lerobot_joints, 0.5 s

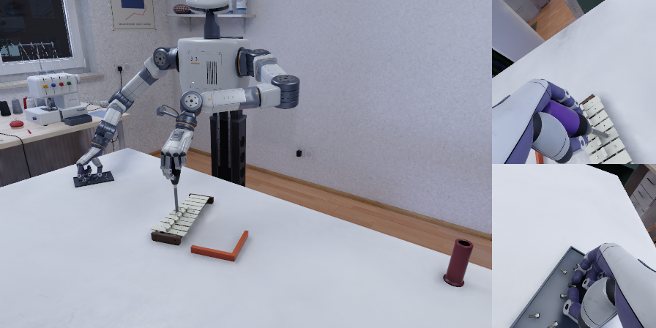R joints 3 52 -27 106 17 -52 80, 510 -338 -1, 17 27 -95, 85 -53 0, 0, tips 17 36 106, 19 58 108, 6 44 74, -10 41 66, -21 39 59. L joints 79 37 -87 92 49 -67 63, 651 149 173, -1 -1 -100, -100 -1 1, 27, tips 14 -23 124, 23 -65 125, 6 -65 125, -10 -44 56, -22 -42 51. Torso joints 710. Base. Camera 1510 714 617, -87 -33 -38, -36 93 1
{"right_j1.pos": 3.1, "right_j2.pos": 52.3, "right_j3.pos": -27.2, "right_j4.pos": 105.8, "right_j5.pos": 16.6, "right_j6.pos": -52.5, "right_j7.pos": 79.9, "right_grip.pos": 0, "right_thumb_x.pos": 17.4, "right_thumb_y.pos": 35.6, "right_thumb_z.pos": 106.0, "right_index_x.pos": 18.6, "right_index_y.pos": 58.4, "right_index_z.pos": 108.0, "right_middle_x.pos": 6.2, "right_middle_y.pos": 43.5, "right_middle_z.pos": 74.2, "right_ring_x.pos": -10.0, "right_ring_y.pos": 40.6, "right_ring_z.pos": 65.7, "right_little_x.pos": -21.2, "right_little_y.pos": 39.5, "right_little_z.pos": 59.4, "left_j1.pos": 78.6, "left_j2.pos": 37.0, "left_j3.pos": -87.3, "left_j4.pos": 91.6, "left_j5.pos": 48.9, "left_j6.pos": -66.6, "left_j7.pos": 63.1, "left_grip.pos": 28, "left_thumb_x.pos": 14.4, "left_thumb_y.pos": -22.7, "left_thumb_z.pos": 123.8, "left_index_x.pos": 23.4, "left_index_y.pos": -64.9, "left_index_z.pos": 125.3, "left_middle_x.pos": 5.6, "left_middle_y.pos": -65.1, "left_middle_z.pos": 125.4, "left_ring_x.pos": -10.1, "left_ring_y.pos": -43.5, "left_ring_z.pos": 56.1, "left_little_x.pos": -21.6, "left_little_y.pos": -41.8, "left_little_z.pos": 50.6, "t1.pos": 709.9, "forward.pos": 0.0, "left.pos": 0.0, "turn_left.pos": 0.0}

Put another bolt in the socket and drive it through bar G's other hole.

{"right_j1.pos": 3.0, "right_j2.pos": 52.2, "right_j3.pos": -27.2, "right_j4.pos": 105.3, "right_j5.pos": 16.4, "right_j6.pos": -52.0, "right_j7.pos": 79.8, "right_grip.pos": 0, "right_thumb_x.pos": 17.6, "right_thumb_y.pos": 39.6, "right_thumb_z.pos": 106.8, "right_index_x.pos": 18.7, "right_index_y.pos": 54.2, "right_index_z.pos": 108.6, "right_middle_x.pos": 6.2, "right_middle_y.pos": 43.5, "right_middle_z.pos": 74.3, "right_ring_x.pos": -10.0, "right_ring_y.pos": 40.7, "right_ring_z.pos": 65.1, "right_little_x.pos": -20.9, "right_little_y.pos": 39.1, "right_little_z.pos": 59.5, "left_j1.pos": 78.7, "left_j2.pos": 36.9, "left_j3.pos": -87.3, "left_j4.pos": 91.6, "left_j5.pos": 49.0, "left_j6.pos": -66.7, "left_j7.pos": 63.1, "left_grip.pos": 13, "left_thumb_x.pos": 16.7, "left_thumb_y.pos": -57.7, "left_thumb_z.pos": 110.8, "left_index_x.pos": 21.4, "left_index_y.pos": -50.8, "left_index_z.pos": 120.4, "left_middle_x.pos": 5.3, "left_middle_y.pos": -50.2, "left_middle_z.pos": 118.5, "left_ring_x.pos": -10.1, "left_ring_y.pos": -43.5, "left_ring_z.pos": 55.9, "left_little_x.pos": -21.2, "left_little_y.pos": -41.6, "left_little_z.pos": 51.2, "t1.pos": 710.0, "forward.pos": 0.0, "left.pos": 0.2, "turn_left.pos": 0.0}
